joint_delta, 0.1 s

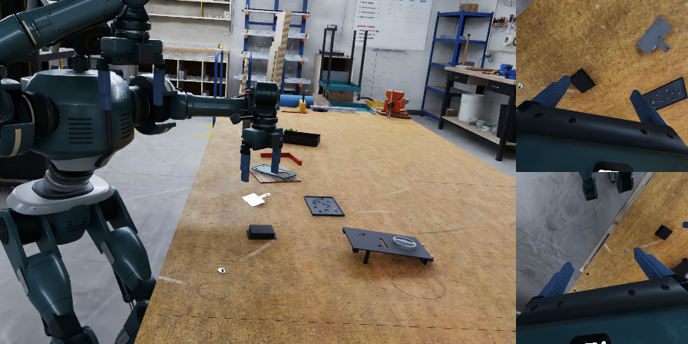R joints 121 24 -78 85 -61 115 -110, 403 -94 354, 0 0 -100, 0 100 0, 110. L joints 86 56 -70 105 -87 107 -130, 439 272 143, 0 -1 -100, 0 100 -1, 110. Torso joints 254. Base. Camera 1194 -630 511, -62 73 -30, 75 66 6

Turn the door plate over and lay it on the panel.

R501500500500500500501500 L500501500501500500500500 B523489455
